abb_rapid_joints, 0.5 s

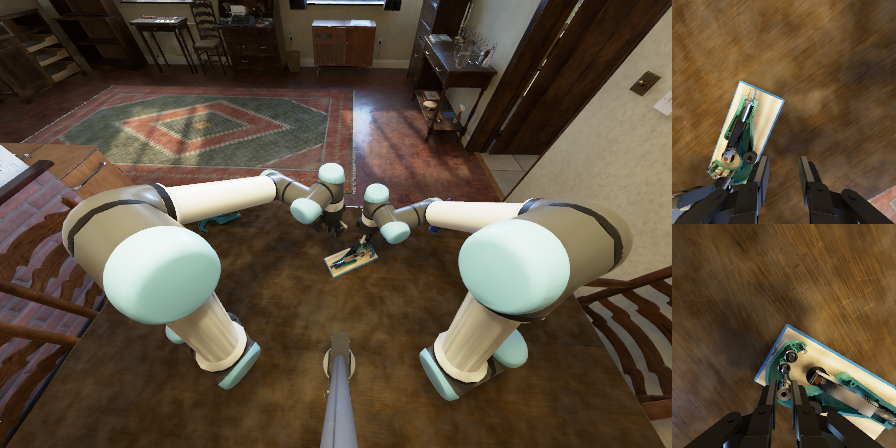R joints 25 13 120 134 90 -34, 443 -93 70, 1 0 -100, -86 51 -1, 14. L joints 30 9 110 119 90 -7, 434 50 148, 0 0 -100, 60 80 0, 32. Camera -85 5 857, 61 4 -79, 6 -100 0
T_ROB_R: MoveAbsJ [25.3,13.1,120.0,133.8,90.4,-34.0], vmax, fine, tool0;
T_ROB_R: g_MoveTo 14.0;
T_ROB_L: MoveAbsJ [29.8,9.4,110.2,119.3,89.6,-7.4], vmax, fine, tool0;
T_ROB_L: g_MoveTo 32.0;

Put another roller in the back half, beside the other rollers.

T_ROB_R: MoveAbsJ [25.3,14.1,120.6,135.3,90.4,-34.0], vmax, fine, tool0;
T_ROB_R: g_MoveTo 0.3;
